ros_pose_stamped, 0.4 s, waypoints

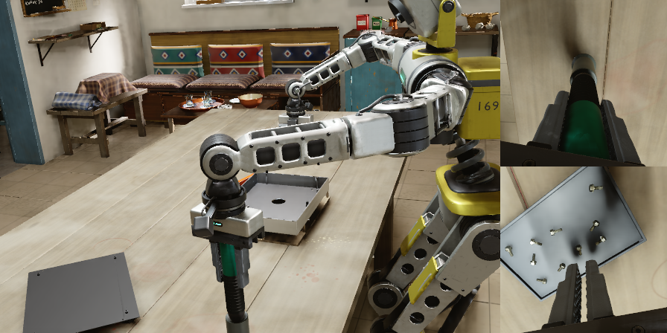R 420 -436 38, 1 5 -100, -97 24 0, 7. L 432 593 167, 0 1 -100, 92 -39 -1, 32. Base. Camera 238 1359 647, 18 -92 -34, -98 -16 -7
right_pose: {position: {x: 0.4201, y: -0.4362, z: 0.0377}, orientation: {x: -0.616, y: 0.787, z: 0.016, w: 0.021}}
right_gripper: {position: 0.0071}
left_pose: {position: {x: 0.4324, y: 0.5931, z: 0.1670}, orientation: {x: -0.833, y: -0.553, z: 0.001, w: 0.004}}
left_gripper: {position: 0.0315}
base: {forward: 0.0000, left: 0.0000, turn_left: 0.000}

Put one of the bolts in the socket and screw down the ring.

right_pose: {position: {x: 0.4203, y: -0.4394, z: 0.0204}, orientation: {x: -0.601, y: 0.799, z: 0.015, w: 0.021}}
right_gripper: {position: 0.0086}
left_pose: {position: {x: 0.4327, y: 0.5931, z: 0.1662}, orientation: {x: -0.833, y: -0.553, z: 0.000, w: 0.002}}
left_gripper: {position: 0.0000}
base: {forward: 0.0001, left: -0.0002, turn_left: -0.001}
